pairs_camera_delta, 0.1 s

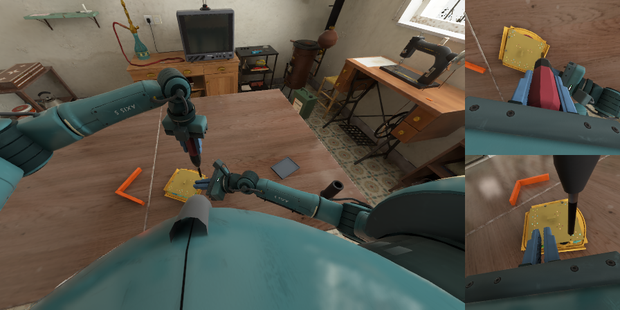R -133 114 595, -88 13 45, 22 -74 64, 7. L -130 -20 507, 0 65 76, 99 11 -10, 33. Base. Camera 597, 0 -63 -77

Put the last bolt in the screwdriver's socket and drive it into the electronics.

R: position x=-12 y=+11 z=+0 rotation rx=-0.6 ry=+5.6 rz=-0.7 grip=-7 | L: position x=-1 y=+5 z=+6 rotation rx=+0.1 ry=-0.1 rz=+0.0 grip=-33 | base forward=+0 left=+0 turn_left=+0.0
